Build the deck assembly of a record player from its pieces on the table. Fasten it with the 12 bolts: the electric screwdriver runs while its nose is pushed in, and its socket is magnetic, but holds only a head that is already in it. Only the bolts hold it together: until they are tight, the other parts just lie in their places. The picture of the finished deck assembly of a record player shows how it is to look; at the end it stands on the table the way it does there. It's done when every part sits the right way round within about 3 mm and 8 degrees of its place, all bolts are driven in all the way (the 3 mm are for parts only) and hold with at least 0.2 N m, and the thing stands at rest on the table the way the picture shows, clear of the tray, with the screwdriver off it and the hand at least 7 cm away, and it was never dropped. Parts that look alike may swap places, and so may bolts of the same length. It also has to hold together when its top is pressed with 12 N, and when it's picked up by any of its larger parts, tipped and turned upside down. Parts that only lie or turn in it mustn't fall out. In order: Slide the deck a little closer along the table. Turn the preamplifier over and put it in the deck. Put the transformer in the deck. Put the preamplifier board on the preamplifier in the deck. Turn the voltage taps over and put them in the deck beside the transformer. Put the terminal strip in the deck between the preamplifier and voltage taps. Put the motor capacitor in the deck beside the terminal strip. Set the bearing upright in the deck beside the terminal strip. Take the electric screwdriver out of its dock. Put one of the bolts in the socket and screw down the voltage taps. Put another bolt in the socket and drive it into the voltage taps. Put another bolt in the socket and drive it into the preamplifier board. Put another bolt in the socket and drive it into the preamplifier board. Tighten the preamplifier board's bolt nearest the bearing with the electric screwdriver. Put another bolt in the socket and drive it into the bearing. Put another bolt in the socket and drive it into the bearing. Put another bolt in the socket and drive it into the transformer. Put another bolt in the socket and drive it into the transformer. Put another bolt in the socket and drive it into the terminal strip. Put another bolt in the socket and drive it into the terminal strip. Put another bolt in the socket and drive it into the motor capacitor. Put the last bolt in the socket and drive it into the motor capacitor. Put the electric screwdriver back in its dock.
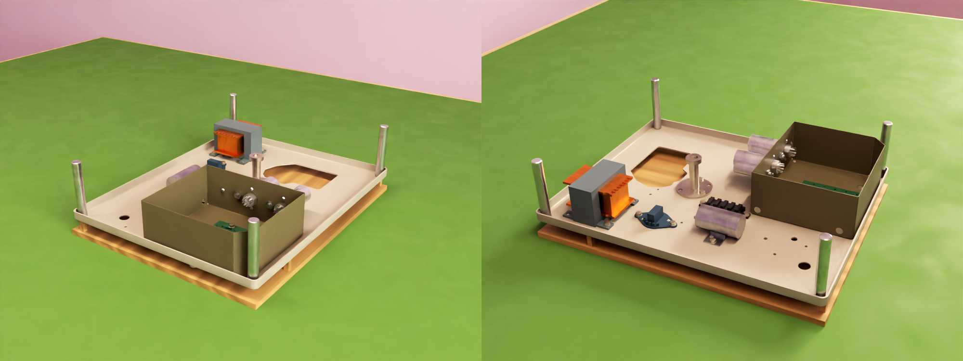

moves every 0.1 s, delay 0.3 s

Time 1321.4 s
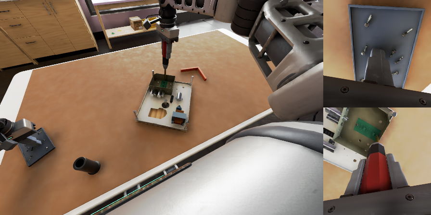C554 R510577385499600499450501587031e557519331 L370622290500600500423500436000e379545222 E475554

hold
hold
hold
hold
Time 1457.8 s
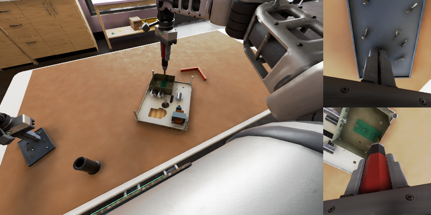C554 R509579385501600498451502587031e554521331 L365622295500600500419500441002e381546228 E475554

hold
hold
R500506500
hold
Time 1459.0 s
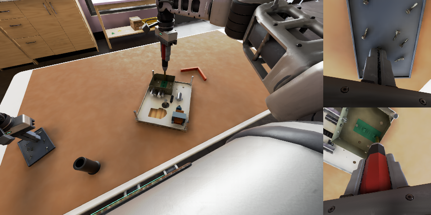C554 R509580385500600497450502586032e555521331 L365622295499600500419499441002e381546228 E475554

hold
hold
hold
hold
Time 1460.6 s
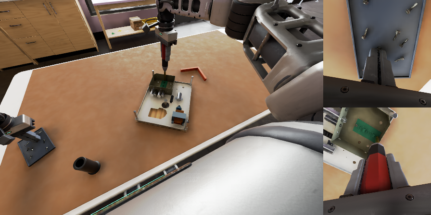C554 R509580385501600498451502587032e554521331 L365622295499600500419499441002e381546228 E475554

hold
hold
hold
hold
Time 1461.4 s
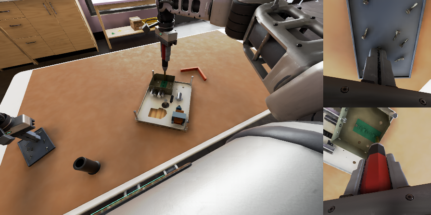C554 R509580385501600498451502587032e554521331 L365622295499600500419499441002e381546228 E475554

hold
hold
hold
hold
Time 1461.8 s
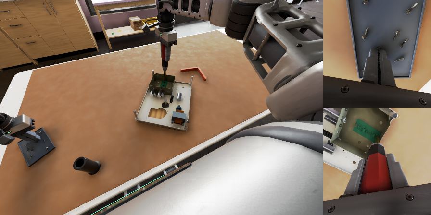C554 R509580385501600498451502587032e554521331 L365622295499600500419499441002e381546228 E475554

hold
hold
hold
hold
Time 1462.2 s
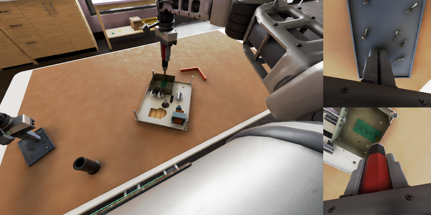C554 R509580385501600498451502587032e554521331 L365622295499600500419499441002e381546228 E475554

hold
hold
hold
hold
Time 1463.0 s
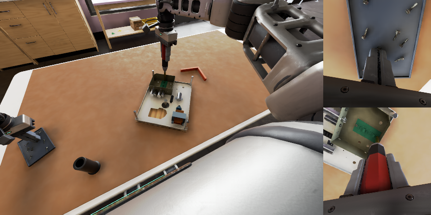C554 R509580385501600498450502587032e554521331 L365622295499600500419499441002e381546228 E475554

hold
hold
hold
hold
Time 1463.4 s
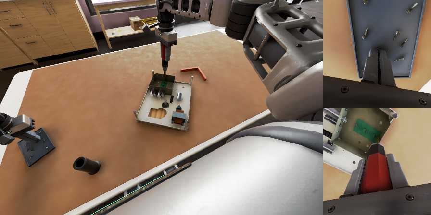C554 R509580385501600498450502586032e554521331 L365622295499600500419499441002e381546228 E475554

hold
hold
hold
hold
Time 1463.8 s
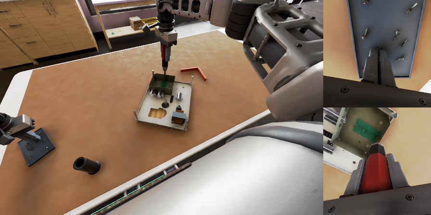C554 R509580385501600498451502587032e554521331 L365622295499600500419499441002e381546228 E475554

hold
hold
hold
hold
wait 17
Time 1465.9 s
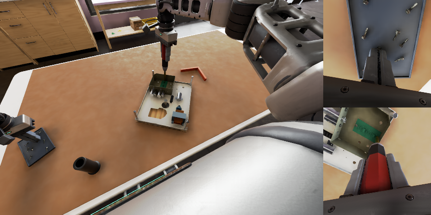C554 R509580385501600498451502587032e554521331 L365622295499600500419499441002e381546228 E475554

hold
hold
hold
hold
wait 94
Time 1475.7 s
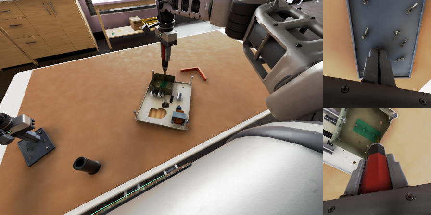C554 R509580385501600498451502587032e554521331 L365622295499600500419499441002e381546228 E475554

hold
hold
hold
L500500501
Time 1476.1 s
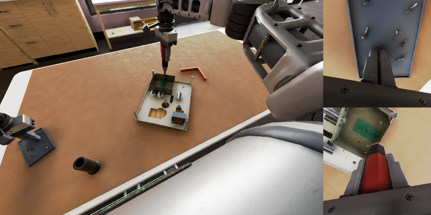C554 R509580385501600498451502587032e554521331 L365622295499600500419499441002e381546228 E475554

R499502500 L501494500
R499500500 L503486500500498499500
R500499500 L509482501500494496500
R499499500 L518484502498489493500
L528485504497484489500
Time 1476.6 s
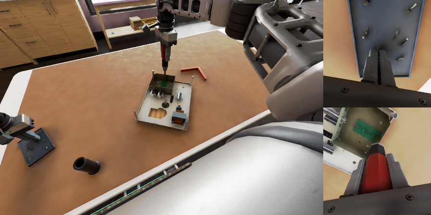C554 R509580385501600498451502587032e555521331 L366619295500600500420500441002e380545227 E475554

R499500500 L537485505497479486500
R500503500 L542484504497477485500
R500506501 L543484502497477485500
R500508501 L543485502497476485500e498498493
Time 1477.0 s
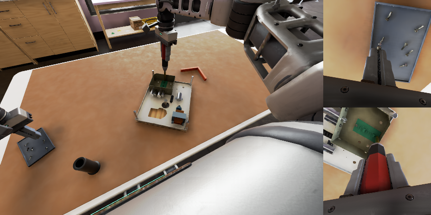C554 R509580385501600498451502587032e555521331 L377612296515599498436508424002e380544227 E475554

R500508501 L542485504497476484500
L542483506497476484500
R500507501 L542483506497476484500
L541484505497476484500
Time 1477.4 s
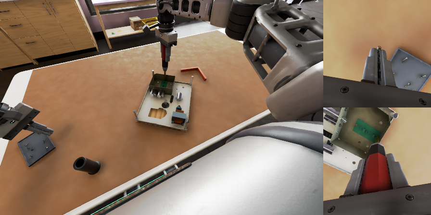C554 R509581385501600498450502586032e555522331 L395605297536593503468515406002e380544225 E475554

L541485505497477484500
L539484506497477485500
L538483506497477485500
L536483505497477485500
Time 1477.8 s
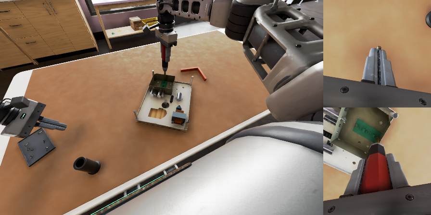C554 R509581385501600498450502587032e555522332 L413598299553583515506514401002e379545220 E475554

L533485505497479486500
L526489504497484489500
L518492503498489492500
hold
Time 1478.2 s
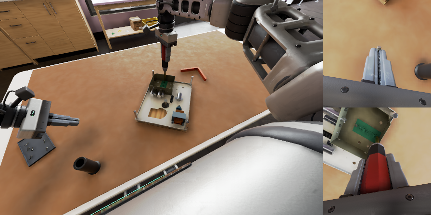C554 R509581385501600498450502587032e554522332 L430591301563571532543503410002e379545215 E475554

L502500501
L500501501500500500500e499496500
hold
hold
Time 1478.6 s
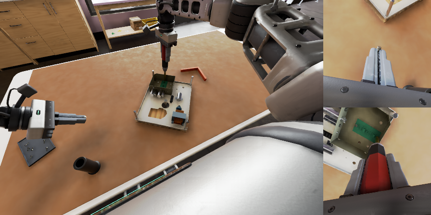C554 R509581385501600498450502587032e555522332 L433589302564568536549500413002e378545213 E475554

hold
hold
hold
hold
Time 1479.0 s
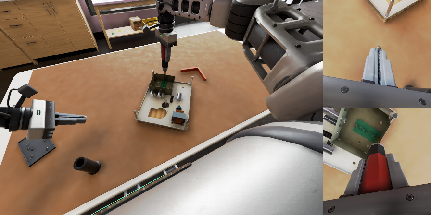C554 R509581385501600498450502587032e555522331 L433589302564568536549500413002e378544213 E475554

hold
hold
hold
hold
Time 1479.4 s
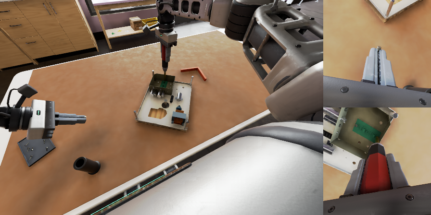C554 R509581385501600498451502587032e555522331 L433589302564568536549500413002e378544213 E475554

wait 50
R500506501
R500501501
R500495500
R500490500
R500484499
R498472493
R496469483
R495480469501500501500e524484495
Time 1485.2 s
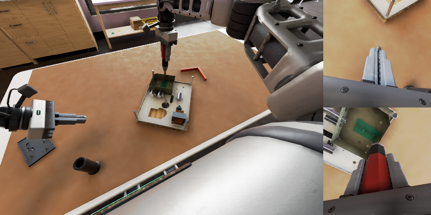C554 R509577385500600498451502587032e555520331 L433589301564568535549500413002e378544213 E475554

R495497458501500502500
R496513465
R497520481
R498516493
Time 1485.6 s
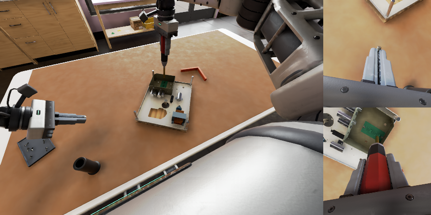C554 R507569376500600500450500587032e565514329 L433589301564568536549500413002e378544213 E475554

hold
hold
hold
hold
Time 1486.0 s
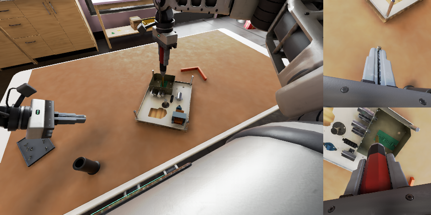C554 R506576368499600499451500587032e567516329 L433589301564568536549500413002e378543213 E475554

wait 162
R500499500
R501501500
R501503500
R500504500
R499503501
hold
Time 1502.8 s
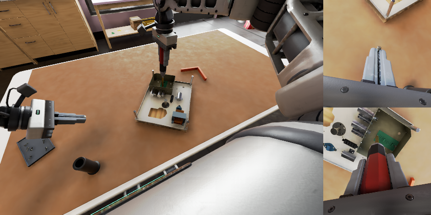C554 R506576368499600499450500587032e567516329 L433589301564568536549500413002e378544213 E475554

R501501500
R501501499
R501502499
R500503500
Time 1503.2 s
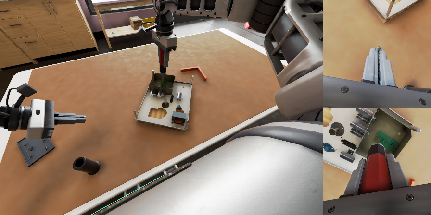C554 R506578368499600499450500587032e567517329 L433589301564568536549500413002e378543213 E475554

R500504500
R499506500
R499507500 L500500500
R500507500
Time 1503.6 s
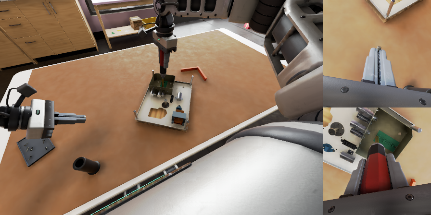C554 R506579368499600499451500587032e567517329 L433589301564568536549500413002e378544213 E475554

R501507500
R501507500
R500505500
hold
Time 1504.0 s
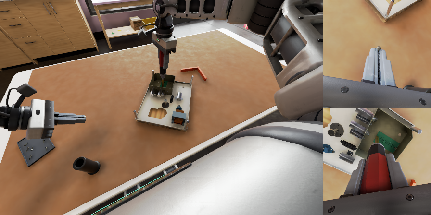C554 R506580369498600499450500587032e567518330 L433589301564568536549500413002e378544213 E475554

hold
hold
hold
hold
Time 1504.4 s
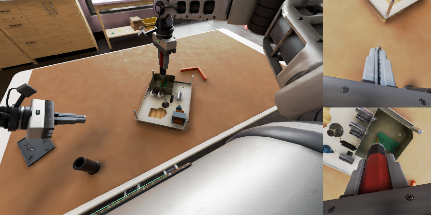C554 R506580369499600499450500587032e566518330 L433589301564568536549500413002e378543213 E475554

hold
hold
hold
hold
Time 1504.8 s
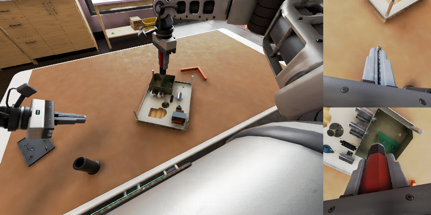C554 R506580368499600499450500587032e566518330 L433589301564568536549500413002e378543213 E475554

R500505500
hold
hold
hold
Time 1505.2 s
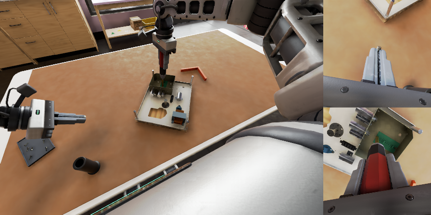C554 R506580368499600499450500587032e566518330 L433589301564568536549500413002e378543213 E475554

hold
R501505500
hold
R501505501
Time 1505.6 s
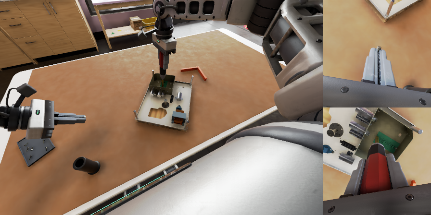C554 R506580368499600499450500587032e566518330 L433589301564568536549500413002e378543213 E475554

hold
R501505500
R501506500
hold
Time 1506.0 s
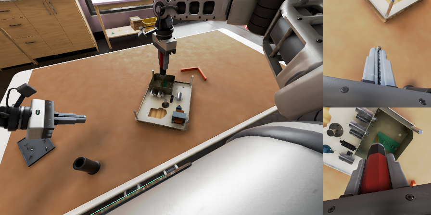C554 R506580369499600499450500587032e566518330 L433589301564568536549500413002e378543213 E475554

hold
hold
hold
R501506500
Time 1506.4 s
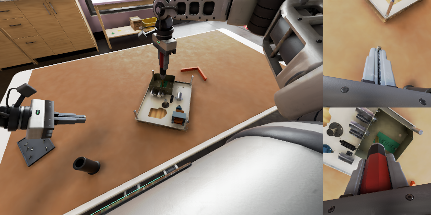C554 R506581369499600499449500586032e567518330 L433589301564568536549500413002e378544213 E475554

hold
R500506500
hold
hold
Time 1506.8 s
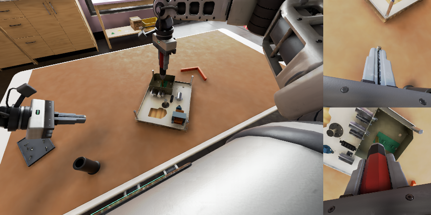C554 R506581369499600499450500587032e567519330 L433589301564568536549500413002e378544213 E475554

R500506500
hold
hold
hold
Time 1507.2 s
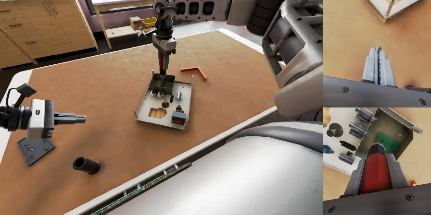C554 R506581369499600499450500587032e566518330 L433589301564568536549500413002e378543213 E475554

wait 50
R501505500
R501500500
R500495500
R500489500
R500481501
R501468501
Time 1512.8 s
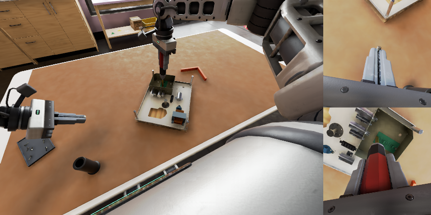C554 R506580368499600499450500587032e567518329 L433589301564568536549500413002e378544213 E475554

R499462498
R494460492499500502500
R487462484497500504500e498483497
R479467475496500506500
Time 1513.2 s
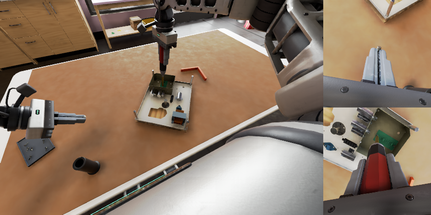C554 R506569368499600499450500587032e567514329 L433589301564568536549500413002e378543213 E475554

R471473467495500508500
R466482460494500511500
R463489456493500513500
R462496455492500514500e501504500
